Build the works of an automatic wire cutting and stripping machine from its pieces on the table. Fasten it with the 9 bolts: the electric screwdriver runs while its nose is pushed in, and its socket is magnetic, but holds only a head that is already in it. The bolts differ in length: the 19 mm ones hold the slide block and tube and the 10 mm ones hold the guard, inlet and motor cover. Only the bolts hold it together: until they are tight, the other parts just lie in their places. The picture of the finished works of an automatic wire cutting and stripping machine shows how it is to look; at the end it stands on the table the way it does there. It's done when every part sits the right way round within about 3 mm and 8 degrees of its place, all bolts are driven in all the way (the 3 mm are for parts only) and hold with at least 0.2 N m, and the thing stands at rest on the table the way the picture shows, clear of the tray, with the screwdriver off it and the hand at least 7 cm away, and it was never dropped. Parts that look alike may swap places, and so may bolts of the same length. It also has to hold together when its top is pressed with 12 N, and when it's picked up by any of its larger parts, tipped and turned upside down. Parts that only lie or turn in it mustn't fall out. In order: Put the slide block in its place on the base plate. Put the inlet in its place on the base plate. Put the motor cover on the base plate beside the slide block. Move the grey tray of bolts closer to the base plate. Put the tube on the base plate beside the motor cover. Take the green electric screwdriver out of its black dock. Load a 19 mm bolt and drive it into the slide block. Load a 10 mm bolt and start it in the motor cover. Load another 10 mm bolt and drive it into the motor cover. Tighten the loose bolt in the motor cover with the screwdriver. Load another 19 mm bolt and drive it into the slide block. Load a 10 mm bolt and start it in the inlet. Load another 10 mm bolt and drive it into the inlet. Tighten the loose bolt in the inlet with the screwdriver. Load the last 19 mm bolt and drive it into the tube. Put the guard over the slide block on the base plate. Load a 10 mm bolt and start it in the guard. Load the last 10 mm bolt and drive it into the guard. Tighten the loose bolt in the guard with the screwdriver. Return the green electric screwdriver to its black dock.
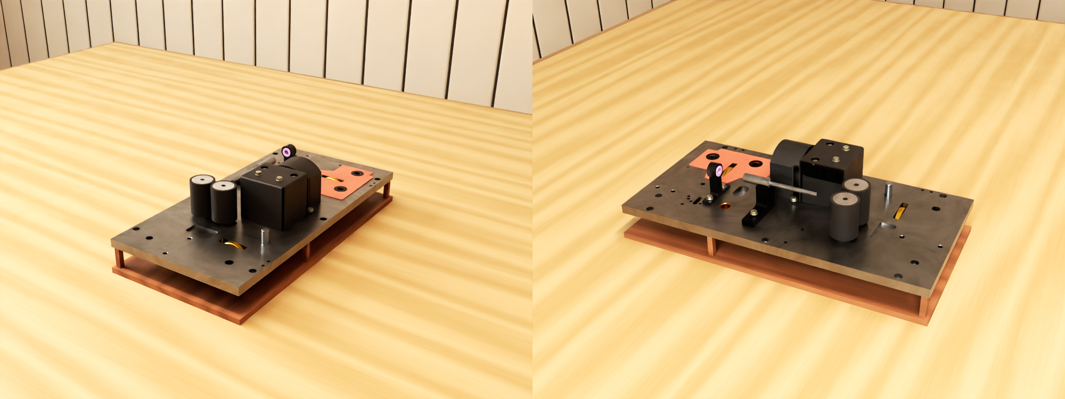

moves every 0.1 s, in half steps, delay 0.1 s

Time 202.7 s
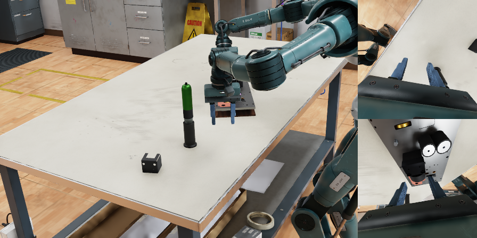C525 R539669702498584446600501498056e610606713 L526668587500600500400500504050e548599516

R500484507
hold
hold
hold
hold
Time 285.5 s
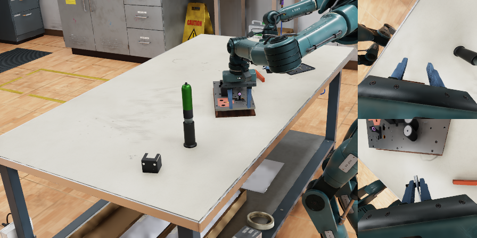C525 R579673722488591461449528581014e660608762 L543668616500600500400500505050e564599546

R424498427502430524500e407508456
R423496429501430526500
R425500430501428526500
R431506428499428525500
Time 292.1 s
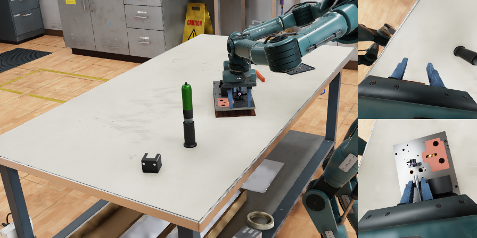C525 R550685694500588452400501502019e623617728 L543668616500600500400500505050e564599546

hold
R500500500
hold
R500488507
R500470516
R501450526
R505438528
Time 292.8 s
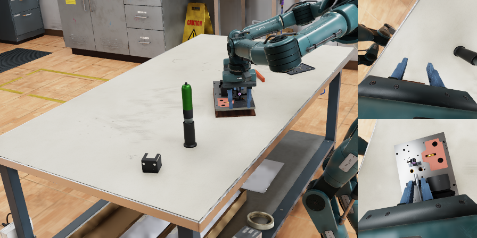C525 R550680696500588452400501502019e624614732 L543668616500600500400500505050e564599546

R505440528
R501452522
R500472512
hold
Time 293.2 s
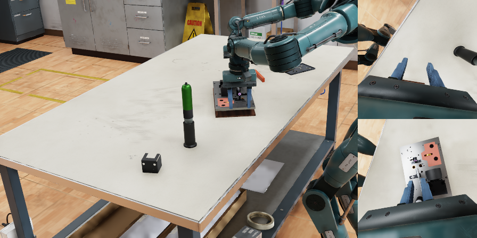C525 R551668702500588452400501502019e625609737 L543668616500600500400500505050e564599546

hold
R500500500
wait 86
R509498505500500500503 L496496500500504500505
R527494518 L485486498499510502500
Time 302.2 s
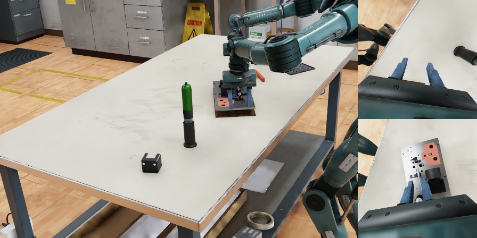C525 R551668702500588452400501502019e626609738 L543668616500600500400500506052e564599546

R549490535500500500506 L470472499497522505500
R570486551 L458462501495538509500
R584490559500500500504 L450460503491550511504
R591498563 L441460503489558512500
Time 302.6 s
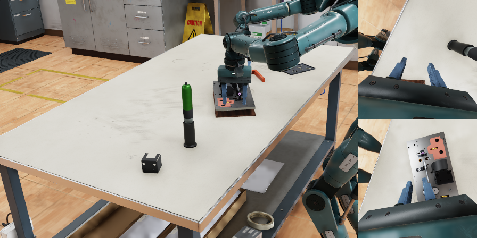C525 R563666711499588452400501502030e640609751 L535661616496600498404496527059e562597548

R592502562498500499504 L438464504487562511504
R590502561 L436468503485566510500
R590500561498498499503 L438474499483564509503
R592502564 L442484497483558509500
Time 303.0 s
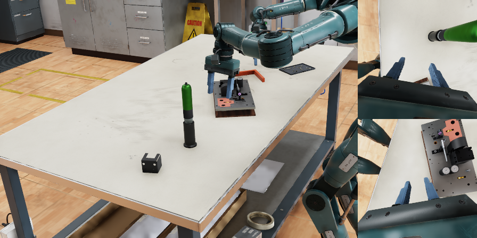C525 R583666724499588452400500503038e660608762 L522654617485599493428494569066e559597552

R592504564500500500504 L447494495484546507500
R590504561 L457502494490532506500
R589504558499500497504 L472506493495518501500
R589504558 L489506496497508501500
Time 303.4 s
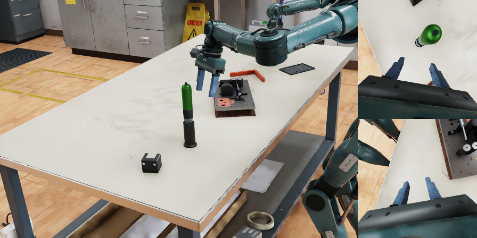C525 R603666738499588452400500503045e680606767 L511653616478597489452499588066e557597555

R590504556500500500504 L498502499
R593504551
R588504543
R569504528
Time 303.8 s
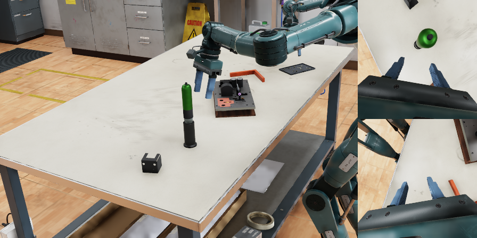C525 R625667751499588452400500503050e698601767 L511653615478597489454500589066e557597555

R546502512
R520500505
hold
hold
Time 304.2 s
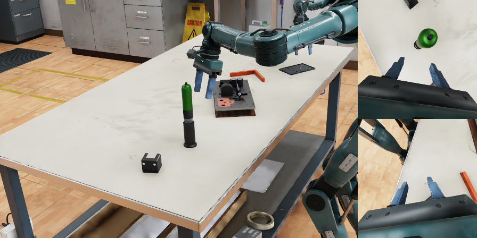C525 R631668753499588452400500503050e703599766 L511653615478597489454500589066e557597555

hold
hold
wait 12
L490504497
L475512488
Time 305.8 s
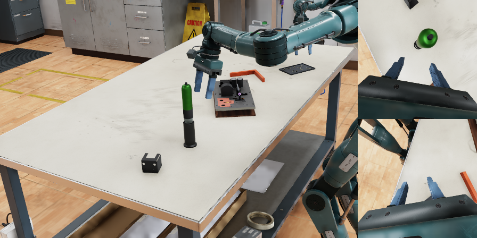C525 R631668753499588452400500503050e703600766 L510653615478597489454500589066e557597555

L462516483
L457518478
L459516479500500500491
L463512484
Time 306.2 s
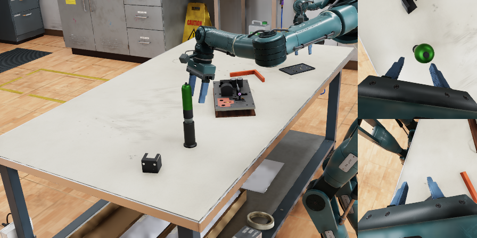C525 R631668753499588452400500503050e703600766 L502657611478597489453500589066e557598556

L469508489500500500480
L475506491
L483502493
hold
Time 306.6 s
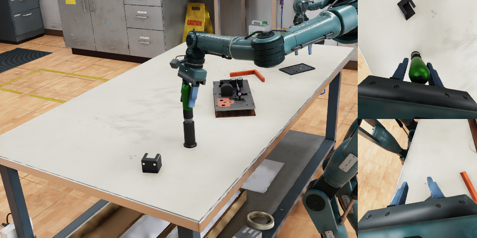C525 R631668753499588452400501503050e703600766 L496659609478597489453500589046e556599557

L498498499
L498500499501500503460
L498500499499500502460
L501500498500500500463
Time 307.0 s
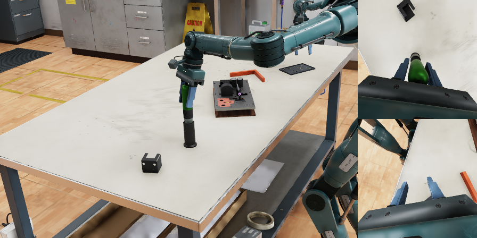C525 R631668753499588452400500503050e703600766 L495658608478597489454500589034e556599557

hold
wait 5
L502500501
hold
hold
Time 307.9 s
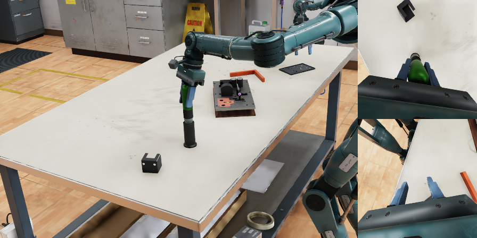C525 R631668753499588452400501503050e703600766 L496658608477597489454499589034e556599557

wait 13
L500492500
L498472499
L498446499
L500424500
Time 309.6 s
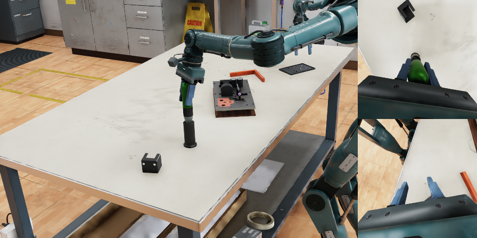C525 R631668753499588452400501503050e703600766 L495653608478597489454499589034e556597557

L501420503
L501422503
L502430501
L501442498
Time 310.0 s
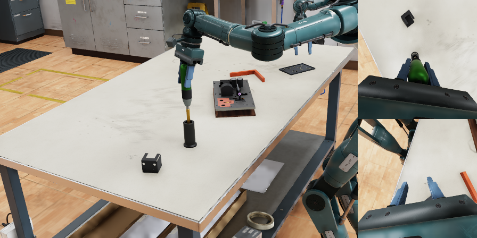C525 R631668753499588452400501503050e703600766 L496635608478597489454499589034e556593557

L499458497
L498480499
hold
hold
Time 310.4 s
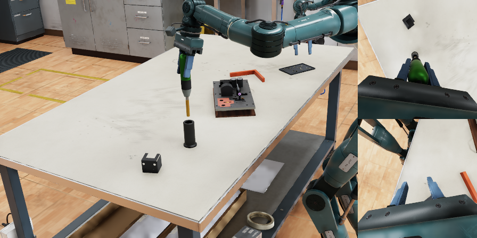C525 R631668753499588452400501503050e703600766 L495632608478597489454499589034e555591557

hold
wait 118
L503496502
L514490515499508497500
L529482530499518497500
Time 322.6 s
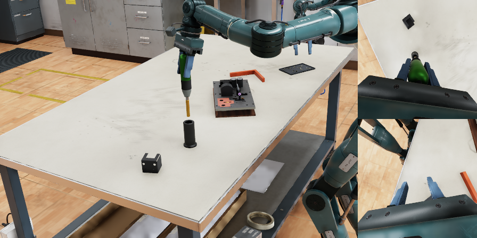C525 R631668753499588452400501503050e703600766 L497631609478597489456500590034e555591558

L544478544500538496500
L556476555501554491500
L563476566501566491500
L567476573502572492500e493490512
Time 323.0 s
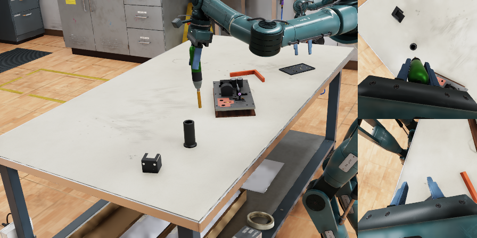C525 R631668753499588452400501503050e703600766 L510626623481598499499501600034e554590559

L571476577503574495500
L573478578504574498500
L576482573503570499500
L579484568503564499500
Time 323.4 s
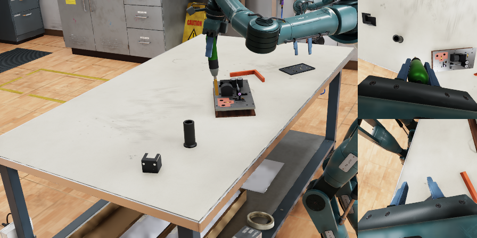C525 R631668753499588452400501503050e703599766 L524623638484598509546499589034e552589563

L578484570503558502500
L576484573505554503500
L576486576505546503500e483492550
L576490576502540504500
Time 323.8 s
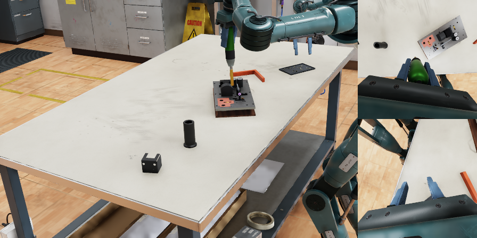C525 R631668753499588452400501503050e703600766 L541620654488598518577498564034e549589572

L574498577502532504500
R500500500 L568506574503524502500
L553516556502516501500
L536522534502508501500
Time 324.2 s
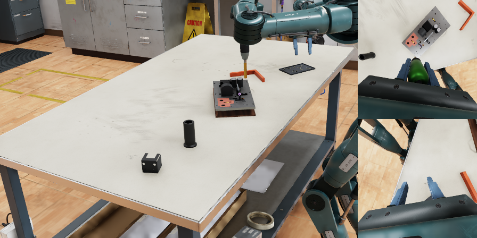C525 R631668753499588452400501503050e703600766 L555621669489597521588499547034e546589586

L517516514
R501500498
hold
hold
hold
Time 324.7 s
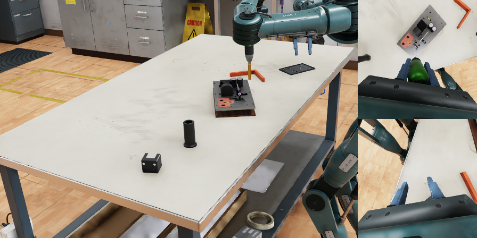C525 R631668752499588452400501503050e703600766 L557624670489597522588499547034e546590588

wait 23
R501500505502498501495
R502502524505492503500
R503506548512484507491
R508518571524472511500e496492502
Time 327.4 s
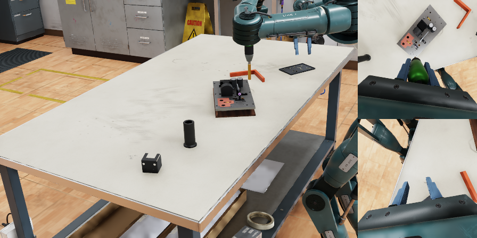C525 R631668756500589455400499498040e703600766 L557624670489597522588499547034e546590588

R513528590532460516493
R516536601537452516500
R516542601539448513494
R515548591537448507500
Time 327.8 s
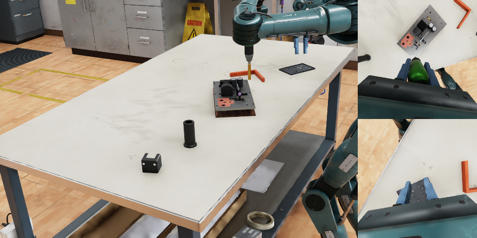C525 R633675776500597477406492467028e702599766 L557624670489597522588499547034e546590588

R509550577534454505500
R503546555526468503500
R499540534516480500500
R498522515
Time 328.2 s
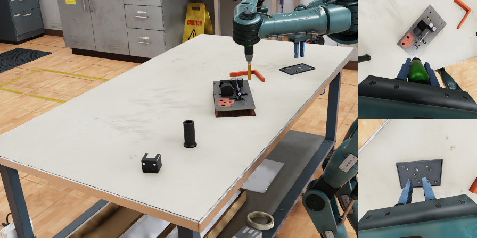C525 R635684791500600498420499440026e700602766 L557624670489597522588499547034e546590588

R500508504
R500500500502500501500
hold
hold
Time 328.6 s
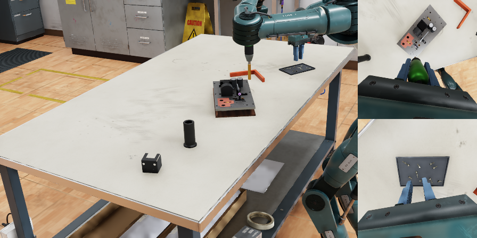C525 R635686792500600501422501438026e700602766 L557624670489597522588499547034e546590588

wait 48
R502506501500500500490
R502526501
R503542499500500500488
R501544498
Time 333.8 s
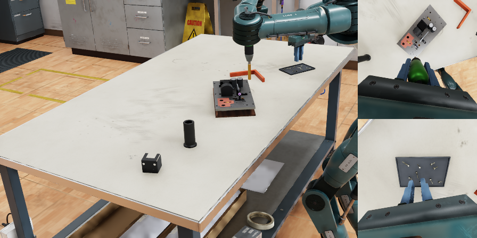C525 R635691792500600501422501438010e698604766 L557624670489597522588499547034e546590588

R504538498
R501528498
R502518501
hold
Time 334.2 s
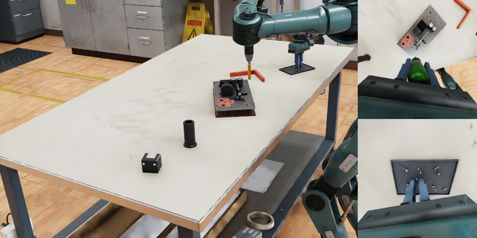C525 R635697792500600501422501438010e697607766 L557624670489597522588499547034e546590588

R500508500500500500490
L501498503
hold
hold
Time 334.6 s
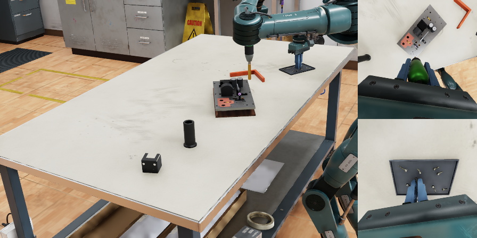C525 R635697791500600500422500438002e697607766 L557624670489597522588499547034e546590588

R502508501
hold
hold
hold
hold
R502506501
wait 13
R502504501
R501486503
R500466500499502502500
